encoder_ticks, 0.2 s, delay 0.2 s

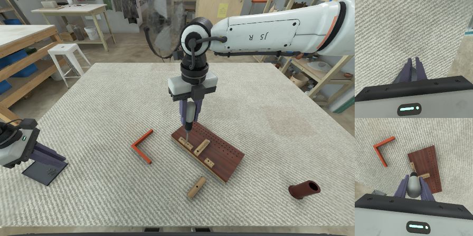R joints 110 18 -105 92 -71 82 51, 451 -42 212, 0 0 -100, 34 -94 0, 34. L joints 29 93 -46 105 -81 70 -54, 349 456 77, 2 -18 -98, -90 -43 6, 14. Torso joints 346. Base. Head 0 48. Camera 149 0 554, 67 0 -74, 0 -100 0
3301,2247,857,3094,1243,2976,2624,34,2383,3106,1521,3246,1121,2846,1435,14,346,0,0,2048,2048,2594

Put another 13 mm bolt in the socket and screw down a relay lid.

3301,2247,857,3093,1244,2977,2623,0,2355,3122,1505,3162,1056,2830,1423,14,346,0,0,2048,2048,2594
